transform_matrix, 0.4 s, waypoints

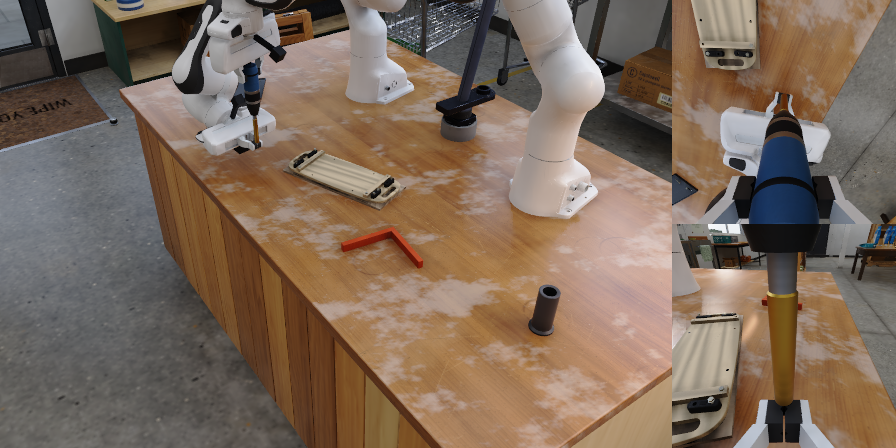R 576 -130 95, -17 98 -14, 99 17 0, 1. L 573 -122 288, 0 2 -100, 93 37 1, 36. Camera 1173 1180 917, -43 -67 -60, -84 55 -2
right matrix: -0.021 0.986 -0.166 0.576 0.135 0.168 0.977 -0.130 0.991 -0.002 -0.136 0.095; gripper: 0.001
left matrix: -0.368 0.930 -0.004 0.573 0.930 0.368 0.023 -0.122 0.023 0.005 -1.000 0.288; gripper: 0.036

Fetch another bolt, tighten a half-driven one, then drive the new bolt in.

right matrix: -0.020 0.986 -0.167 0.576 0.134 0.169 0.977 -0.131 0.991 -0.003 -0.136 0.095; gripper: 0.000
left matrix: -0.368 0.930 -0.003 0.573 0.930 0.368 0.023 -0.122 0.022 0.006 -1.000 0.291; gripper: 0.000
